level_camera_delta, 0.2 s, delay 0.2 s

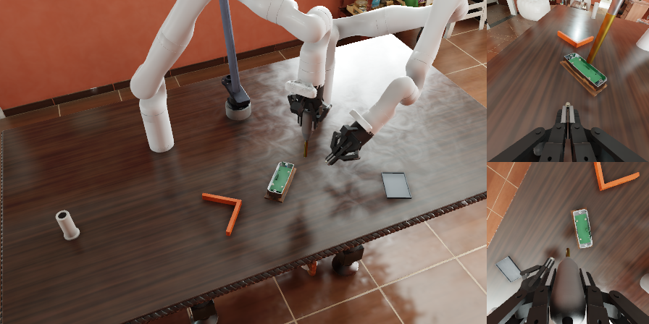R 156 875 1055, -1 100 -2, -83 1 55, 35. L 248 1051 1069, -72 63 -31, -49 -14 86, 2. Camera 1132, -3 70 71, 100 4 0

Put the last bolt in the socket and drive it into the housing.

R501498499501504500490 L446498501476506512498
